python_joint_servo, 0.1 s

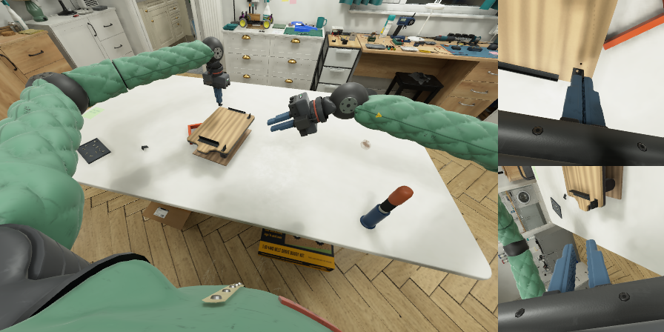R joints 78 46 -80 126 -82 38 73, 605 59 243, 0 86 -50, -1 -50 -86, 15. L joints 84 49 -83 87 86 -91 -152, 877 350 138, 0 0 -100, 17 98 0, 1. Torso joints 594. Camera 139 20 589, 63 16 -76, 24 -97 0
right.servo_j([1.358, 0.797, -1.393, 2.204, -1.428, 0.655, 1.278])
right.gripper.move(0.015)
left.servo_j([1.459, 0.858, -1.457, 1.523, 1.497, -1.586, -2.656])
left.gripper.move(0.001)
torso.move(0.594)

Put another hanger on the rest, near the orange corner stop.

left.servo_j([1.444, 0.855, -1.461, 1.518, 1.482, -1.574, -2.674])
left.gripper.move(0.000)
